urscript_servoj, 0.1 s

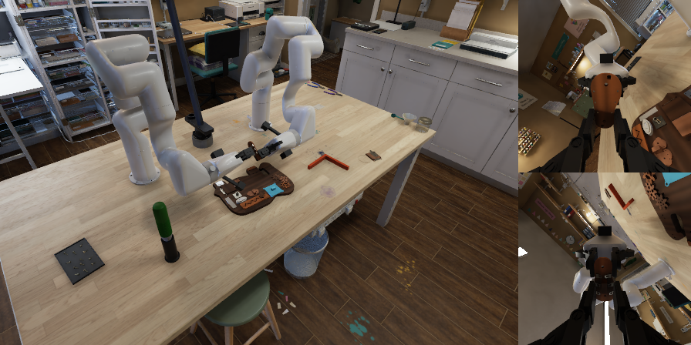R joints 9 13 -7 143 93 90 -26, 418 -70 192, 0 100 0, -64 0 -77, 24. L joints -1 21 16 137 102 80 150, 438 -6 178, 2 -100 2, -62 -3 -78, 25. Camera 1099 -630 826, -57 53 -63, 66 75 2
servoj([0.1540, 0.2262, -0.1175, 2.4971, 1.6219, 1.5789, -0.4534]) # right
rq_move(186) # right
servoj([-0.0176, 0.3582, 0.2801, 2.3872, 1.7869, 1.4001, 2.6177]) # left
rq_move(183) # left

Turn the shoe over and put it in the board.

servoj([0.1615, 0.2265, -0.1094, 2.4952, 1.6345, 1.5702, -0.4521]) # right
rq_move(216) # left
